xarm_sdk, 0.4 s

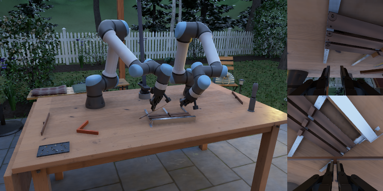R 402 -74 83, -26 -17 -95, 55 -83 0, 7. L 403 153 73, -66 -6 -75, 10 -100 0, 26. Camera 1639 -569 612, -90 31 -32, 32 95 1
right.set_servo_cartesian([401.9, -73.7, 83.2, -180.0, 18.4, 33.5])
right.set_gripper_position(67)
left.set_servo_cartesian([403.5, 153.3, 72.7, 179.9, 41.5, 5.4])
left.set_gripper_position(258)

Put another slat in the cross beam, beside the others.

right.set_servo_cartesian([396.4, 5.4, 84.3, -179.3, 41.5, 4.0])
right.set_gripper_position(0)
left.set_servo_cartesian([376.6, 253.4, 75.3, 180.1, 33.9, 15.7])
